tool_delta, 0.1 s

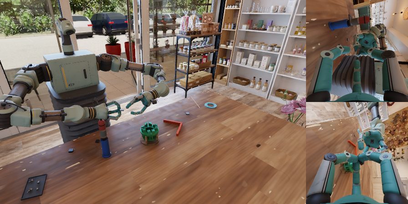R -193 516 903, 79 24 57, 59 -55 -59, 3, tips 0 -6 132, 10 6 133, -10 3 133. L -133 506 911, -79 24 -56, 2 -91 -41, 40, tips 0 28 147, 24 -14 147, -24 -14 147. Base. Camera 1460, 0 46 89, 100 1 0

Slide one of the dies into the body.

R500500501500500500497t500500499i490497493m510500494 L498493514503494495501i501501500m500500500
